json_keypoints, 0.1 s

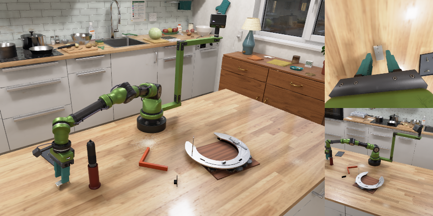R 204 -581 46, 1 -12 -99, -98 -17 1, 40. Camera 1101 -796 747, -71 56 -42, 61 79 3
{"arm": {"points": [202.8, -566.6, 165.1, 233.3, -575.8, 45.6, 174.2, -586.2, 46.4]}}

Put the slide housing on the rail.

{"arm": {"points": [202.8, -566.6, 162.6, 233.3, -575.8, 43.1, 174.2, -586.2, 43.9]}}
